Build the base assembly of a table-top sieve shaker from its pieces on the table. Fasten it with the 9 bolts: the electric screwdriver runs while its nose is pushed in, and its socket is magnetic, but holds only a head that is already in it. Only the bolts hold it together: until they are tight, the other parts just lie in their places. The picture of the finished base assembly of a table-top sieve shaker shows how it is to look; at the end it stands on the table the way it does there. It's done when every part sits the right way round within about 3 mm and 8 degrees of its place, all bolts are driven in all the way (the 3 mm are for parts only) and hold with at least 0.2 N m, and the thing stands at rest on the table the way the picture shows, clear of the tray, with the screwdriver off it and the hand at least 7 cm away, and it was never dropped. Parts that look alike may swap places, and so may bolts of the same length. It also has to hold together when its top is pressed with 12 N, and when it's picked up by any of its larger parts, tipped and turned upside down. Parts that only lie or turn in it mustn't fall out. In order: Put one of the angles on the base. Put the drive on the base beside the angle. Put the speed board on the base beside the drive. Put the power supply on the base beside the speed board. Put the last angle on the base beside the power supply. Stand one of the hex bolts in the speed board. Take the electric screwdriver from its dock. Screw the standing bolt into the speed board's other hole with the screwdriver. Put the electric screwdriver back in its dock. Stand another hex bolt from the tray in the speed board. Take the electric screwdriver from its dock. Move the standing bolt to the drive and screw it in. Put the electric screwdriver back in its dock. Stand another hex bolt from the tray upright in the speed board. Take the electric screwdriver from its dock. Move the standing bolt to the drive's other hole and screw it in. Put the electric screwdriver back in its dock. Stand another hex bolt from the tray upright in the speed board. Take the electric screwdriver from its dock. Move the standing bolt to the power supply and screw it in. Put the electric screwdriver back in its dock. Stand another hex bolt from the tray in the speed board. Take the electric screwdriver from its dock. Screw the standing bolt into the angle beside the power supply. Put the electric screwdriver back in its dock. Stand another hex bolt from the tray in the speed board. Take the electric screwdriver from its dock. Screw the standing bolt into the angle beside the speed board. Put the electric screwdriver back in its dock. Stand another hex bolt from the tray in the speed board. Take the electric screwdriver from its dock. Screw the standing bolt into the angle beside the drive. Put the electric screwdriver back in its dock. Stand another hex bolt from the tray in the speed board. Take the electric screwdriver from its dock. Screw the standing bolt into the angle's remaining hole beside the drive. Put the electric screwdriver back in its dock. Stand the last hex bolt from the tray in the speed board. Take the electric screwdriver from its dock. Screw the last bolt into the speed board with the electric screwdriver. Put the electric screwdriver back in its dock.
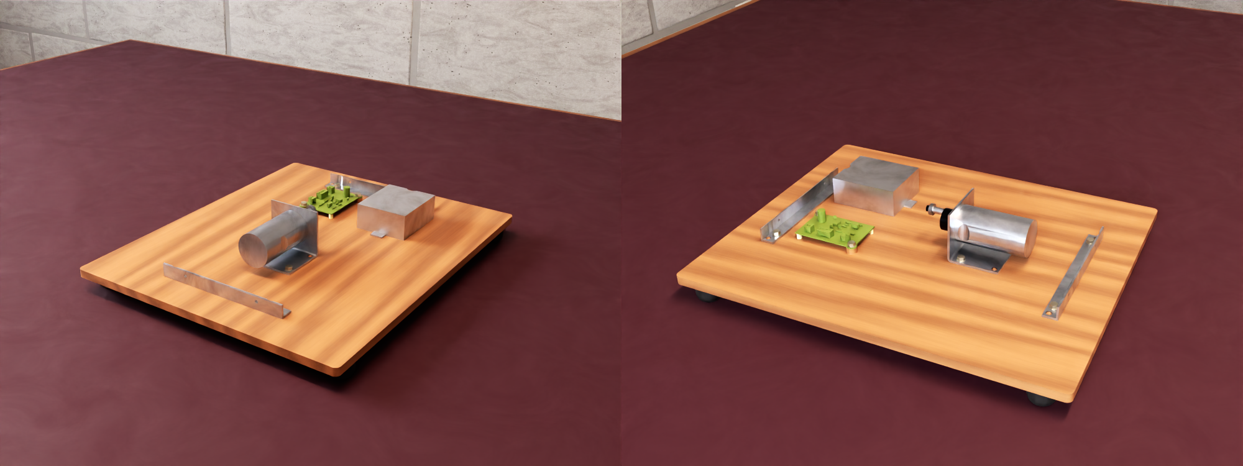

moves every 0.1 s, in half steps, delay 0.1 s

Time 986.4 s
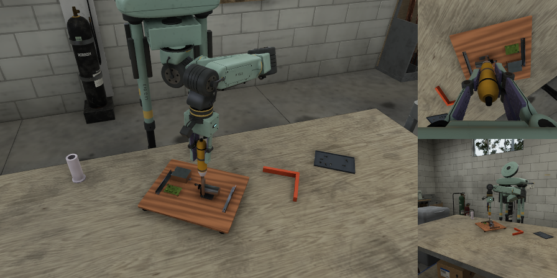C536 R494645431498600501416498554029e546601503

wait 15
R498498501499500498500
hold
hold
hold
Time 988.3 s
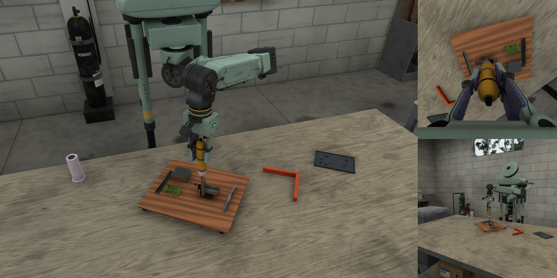C536 R494645431499600501416498554029e546601503

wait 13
R501500502
R501502502
R500504500
R500504500
R500504500
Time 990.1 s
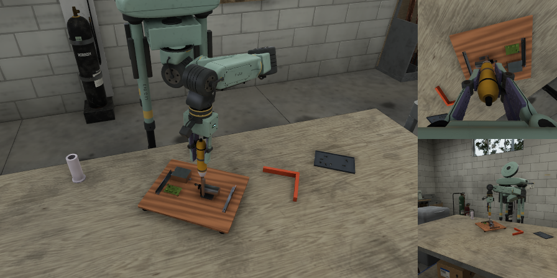C536 R494646431499600501416498554029e546602503

hold
R500500500
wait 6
R500502500
R500506500
R500508500
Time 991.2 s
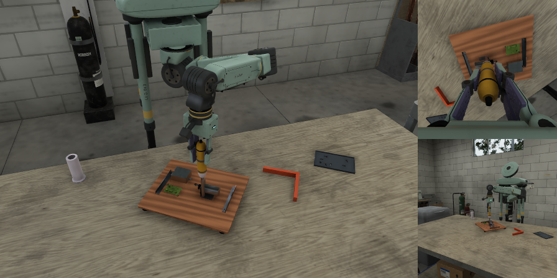C536 R494647431498600500416498554029e546602503

R500510500
R500510500
R502512499
hold
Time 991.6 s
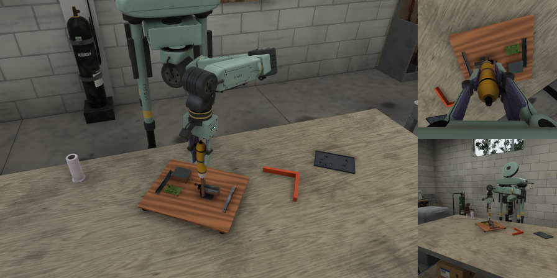C536 R494648431499600500416499554029e546602503

R502510499
hold
R500510500
hold
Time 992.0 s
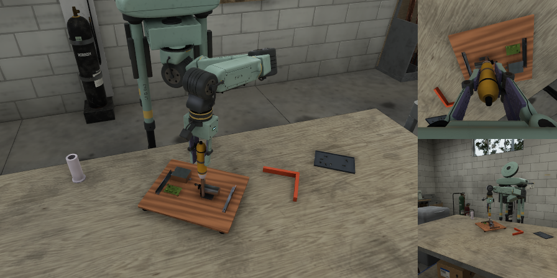C536 R494648431498600500416498554029e546603503

R503512501
hold
R500512500
hold
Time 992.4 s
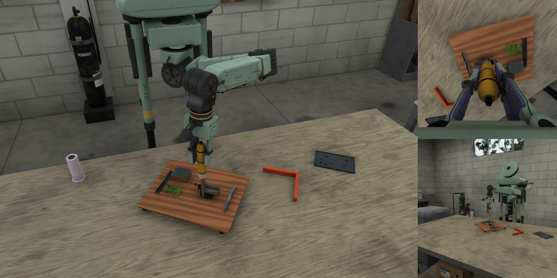C536 R494648431498600500416498554029e546603503

R502512499
R502512499
hold
hold
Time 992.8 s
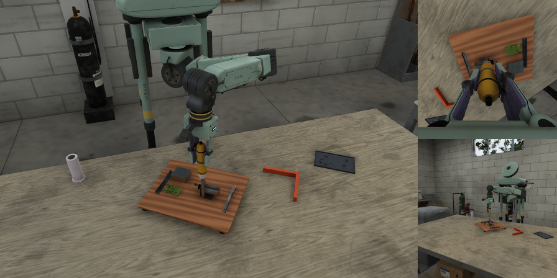C536 R494648431498600500416498554029e546603503

hold
hold
R500512500
hold
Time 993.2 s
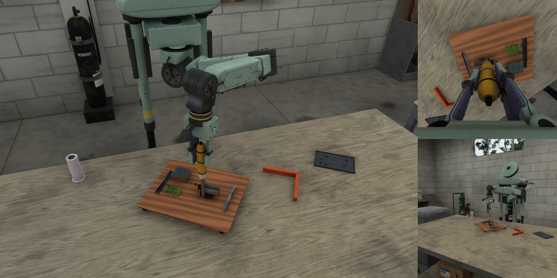C536 R494648431498600500416498554029e546603503

R501512502
hold
hold
R500512500
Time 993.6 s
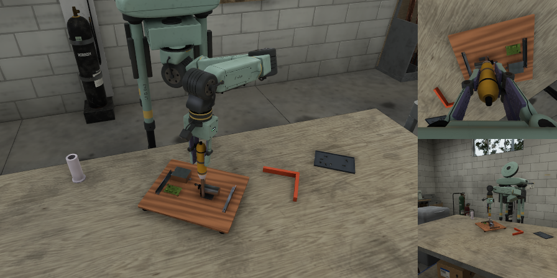C536 R494649431498600500416499554029e547603503

hold
hold
R502512499
hold
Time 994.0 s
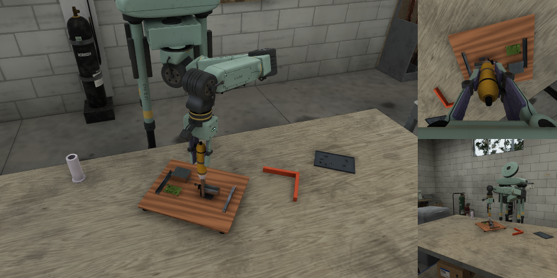C536 R494649431498600500416499554029e546603503

hold
hold
hold
hold
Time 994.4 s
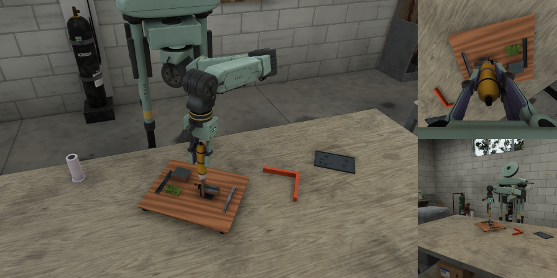C536 R494649431498600500416499554029e546603503

hold
hold
hold
hold
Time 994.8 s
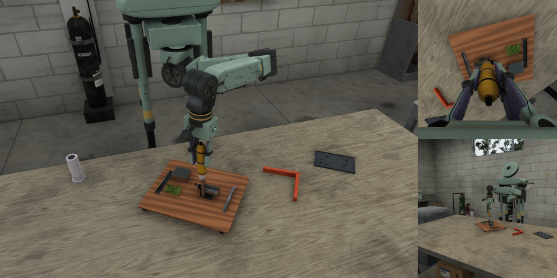C536 R494649431498600500416499554029e546603503

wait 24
R500510500
R500504500
R498496501
R498482501
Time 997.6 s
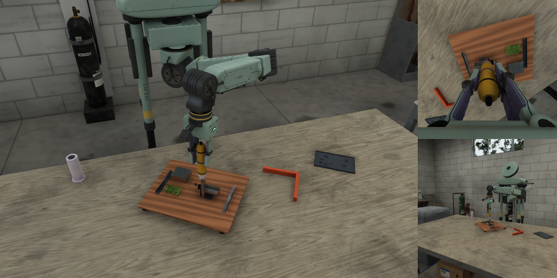C536 R494648431499600500416499554029e546602503

R500468500
R497448502
R490440503
R478444506
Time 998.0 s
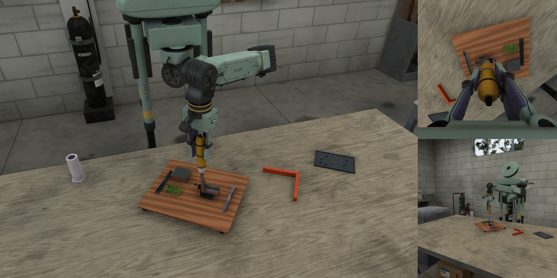C536 R493639431499600500416499554029e544598503

R464454509
R445464513
R428474515
R416484518
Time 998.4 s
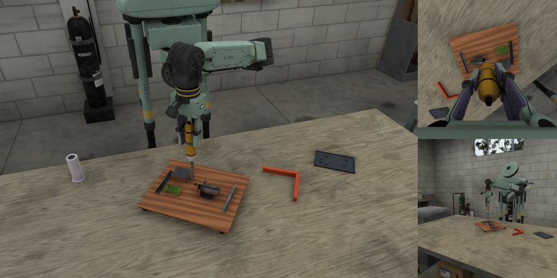C536 R482631434499600501416499554029e540592499

R408488520
R405490524
R403492527501500502500
R403496527
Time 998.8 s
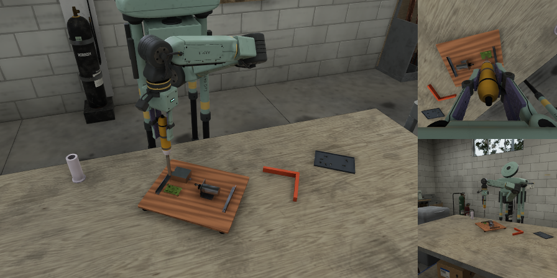C536 R461629439499600501416499554029e532587492

R402498526e457506449
R403496523
R404494522e446494453
R400492522e438498448
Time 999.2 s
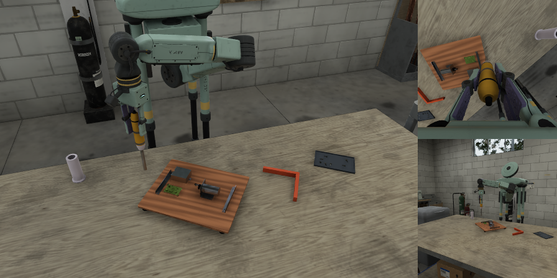C536 R440628445499600501416498554029e521586482

R399494520e431512443
R401496520
R397496521e422492459
R399492525e419508454
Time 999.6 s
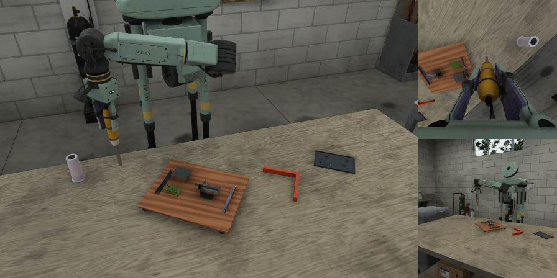C536 R415627450499600501416498554029e504586471

R400490527
R403490523501500502500e414496473
R398488523
R400492522
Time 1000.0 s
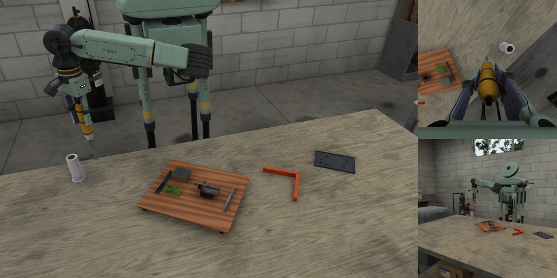C536 R396625455499600502416498554029e484586465

R408498520
R428512515
R442526512
R465542506
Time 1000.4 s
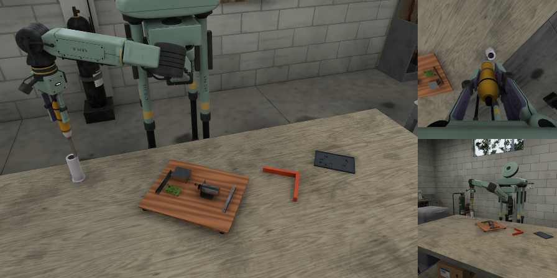C536 R380628459499600502416498554029e469585464

R483552503
R496560500
R502564503
R505558504
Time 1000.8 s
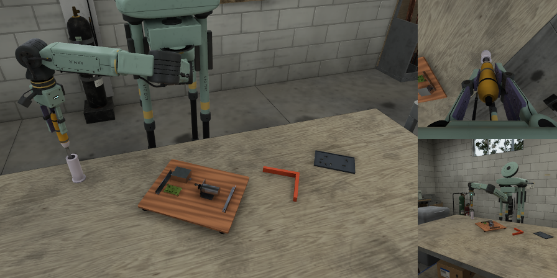C536 R377641460498600501416498554029e468590461

R504548502
R504538502
R503528501
R501520502
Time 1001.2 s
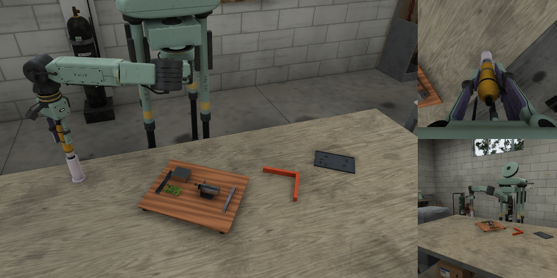C536 R378650460498600501416498554029e469594460

R500512500
R499506498
hold
hold
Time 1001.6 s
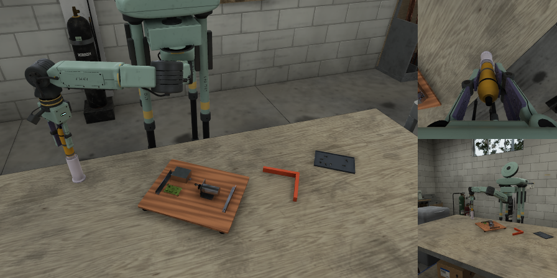C536 R378652460498600501416498554029e469595459

hold
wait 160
R500500500500500500527
hold
hold
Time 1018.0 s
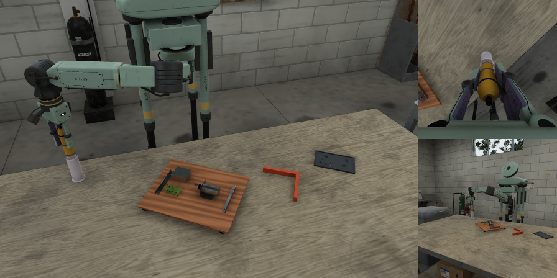C536 R378652460499600501416498554035e469595459

hold
hold
hold
hold
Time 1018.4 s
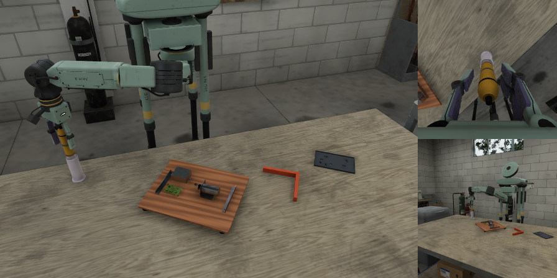C536 R378652460498600501416498554056e469595459

R500496500
R500486500
R500470500
R502456499
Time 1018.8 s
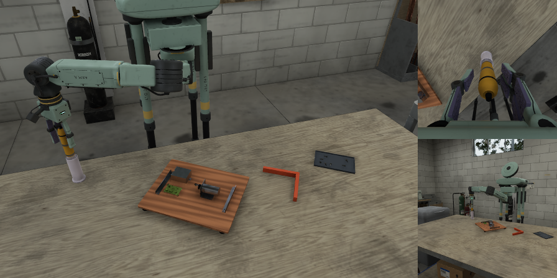C536 R378649460498600501416498554056e469593460

R500442500
R498432504
R498430505e493490504
R509440504500502500500e498510497
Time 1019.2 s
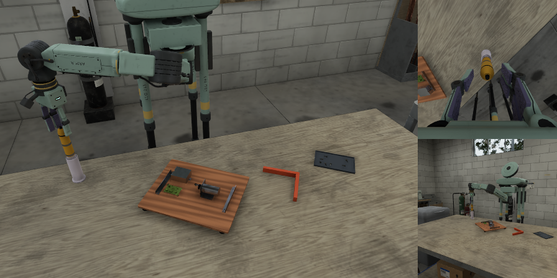C536 R378633461498600501416498555056e468589462

R529458502500506500500
R549470502500508500460
R567486505500512500460
R585504507500516500460
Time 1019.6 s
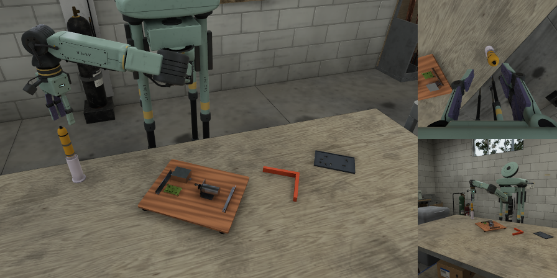C536 R388628462498600501420498560047e477589462

R594516509502518499464e587526504
R602520509501520497500
R603522508501520497500
R602520506502518499500
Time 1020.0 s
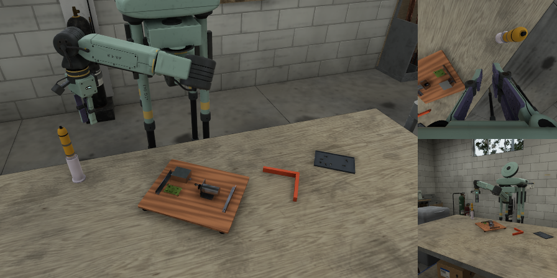C536 R412632463498600501430498572011e497595464

R601520507502518499500e599510541
R603524511501520497500
R604524513499520498500e598508559
R601520512500518500500e594508569
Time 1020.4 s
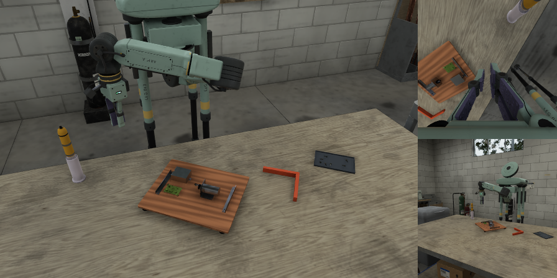C536 R431636465498600501440498580011e519599474

R605518514502518499500e592502581
R604520517501518497500e584510583
R604520517501520497500e581508594
R603518520502520499500e574506603
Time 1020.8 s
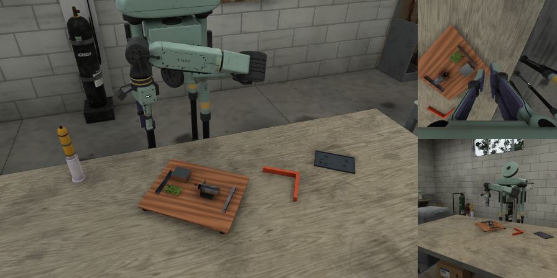C536 R454641468499600501452499588011e539600493

R601518516502518499500e564502609
R600520510499518498500e551496611
R598522507499518498500e543506604
R596522508502520499500e534510600
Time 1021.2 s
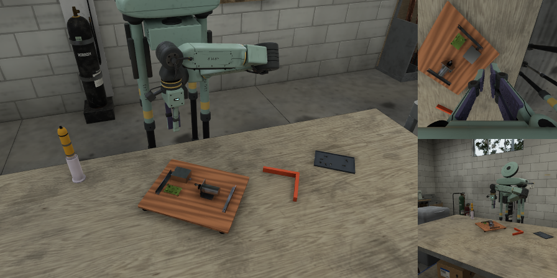C536 R476645470499600501464499593011e552602517

R594524509502518499500e525514594
R596522508499518498500e518506596
R598520511499520498500e512508594
R600520514499518498500e505504594
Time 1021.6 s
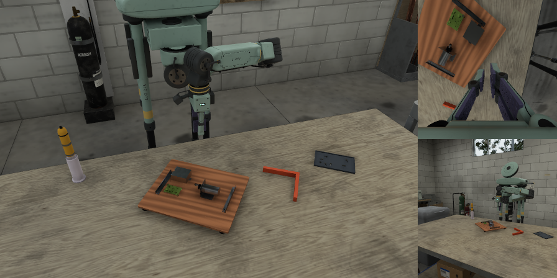C536 R497650472499600501478499598011e557604538

R602518513499518498500e501506587
R602514513499518498500
R604514513501520497500e495508567
R604516510500520500500e491496560
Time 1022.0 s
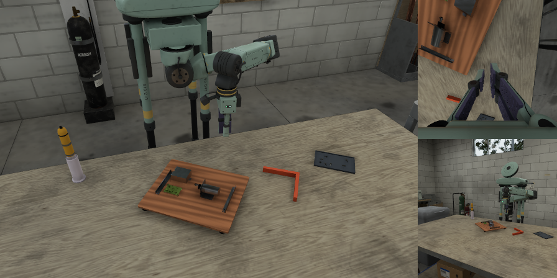C536 R520654475499600501492499600011e557607555

R601516512499518498500
R602520513499518498500
R599522513499518498500
R596520512501520497500
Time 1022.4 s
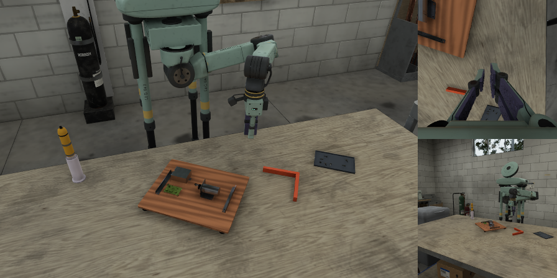C536 R542658477499600500506500600011e556612565

R595518510501520497500
R597520509499518498500
R597520509499518498500
R595518510499518498500
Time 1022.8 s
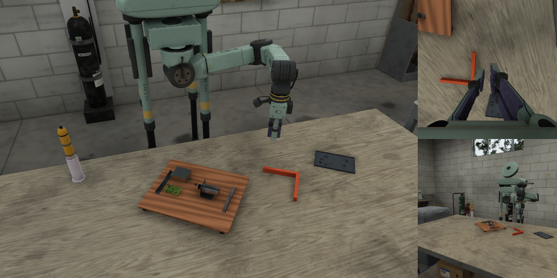C536 R566663480499600500522500598011e556617568

R596522512499520498500
R598524511499520498500
R603524511501518497500
R607524511501518497500
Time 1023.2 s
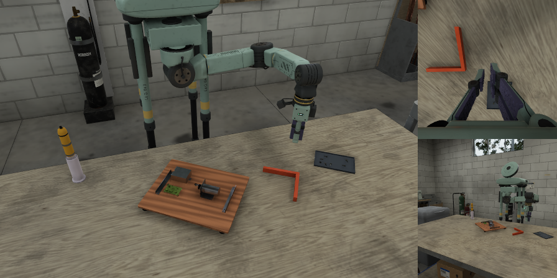C536 R586667482499600500534500594012e557620566

R602520509499518498500
R596518508499518498500
R588524505499518498500
R581538505499516498500
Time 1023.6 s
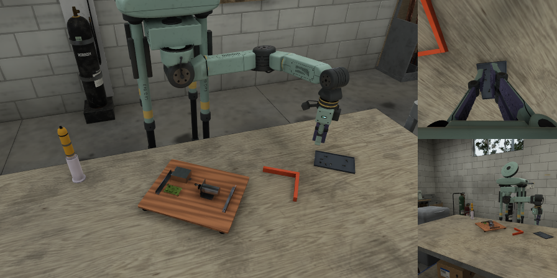C536 R607672484498600500546501589011e558622559

R566548504501510497500
R544550500501506497500
R527546499
R515534498
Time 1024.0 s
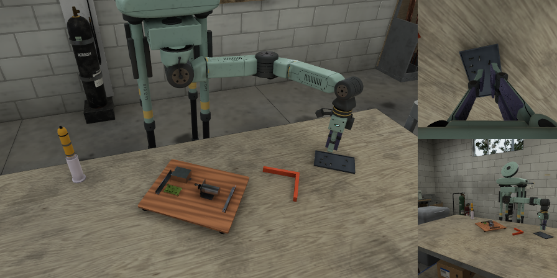C536 R618683485499600501551500586011e559626553

R507522496
R502510499499500498500
hold
hold
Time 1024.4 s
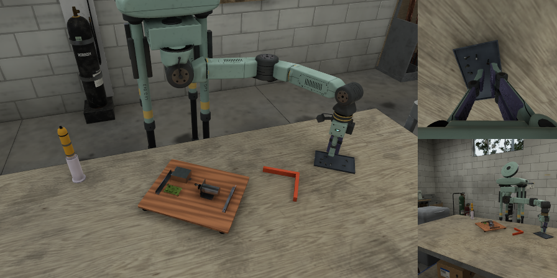C536 R619685485500600500551500586012e559627553

hold
hold
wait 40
R497504502
R491510505500502500500
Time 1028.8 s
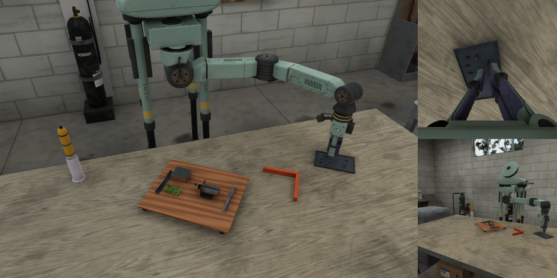C536 R618686485500600500551500586012e559627554

R491514508
R492512507
R496512505
R497512502
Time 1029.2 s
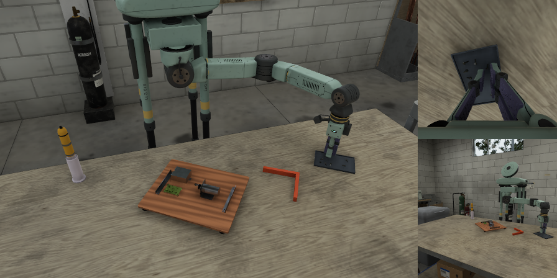C536 R617688487500600500552500585012e559629556

R498512501
R500510500
R500508500
R499506498
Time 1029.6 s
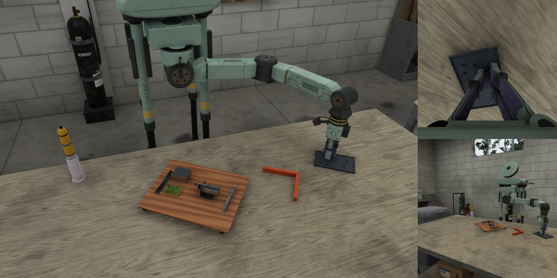C536 R616691487500600500552500585011e559630556

hold
hold
R500500500500500500496
hold
hold
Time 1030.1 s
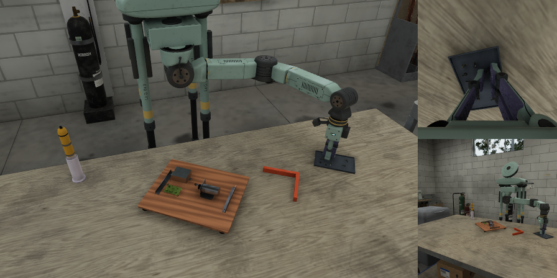C536 R616691487500600500552500585008e559630556

hold
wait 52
R503496501
R502490499500498500500
R498478497500494500500
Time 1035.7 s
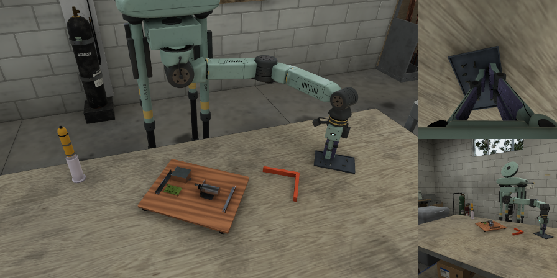C536 R617690487500600500552500586007e559630556

R492468493500486500500
R482460485500472500500
R470460476500456500500
R453466462500444500500
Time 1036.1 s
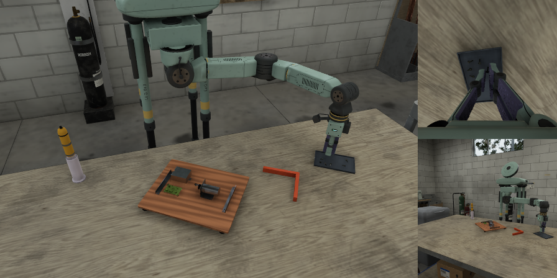C536 R614683484500600500537500593007e559626556

R440476451500434500500
R433488439500430500500e503504480
R428498433499430503500
R421500430499430503500
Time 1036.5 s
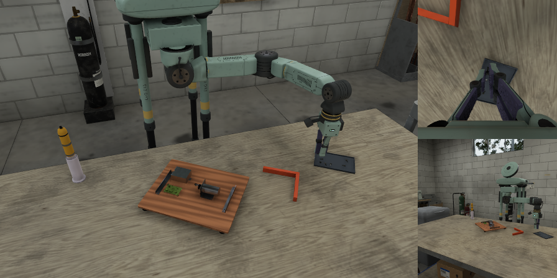C536 R598679471500600500483500598007e559626553

R420498433500430500500
R421500437500430500500
R419500438500428500500
R418500436498428501500
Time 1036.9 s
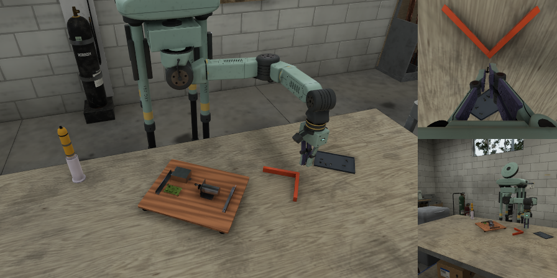C536 R583679459500600500441500581007e560625545

R420500435498428501500e500506452
R421500434499430503500
R421500437499430503500
R421502437500428500500
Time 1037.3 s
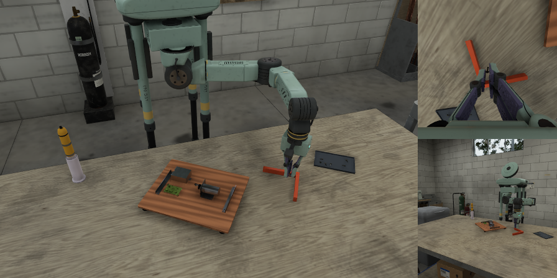C536 R565679445500600500408500539007e559625533

R423502438500428500500
R424502435500430500500
R425500432498428501500
R423496433498428501500e480504428
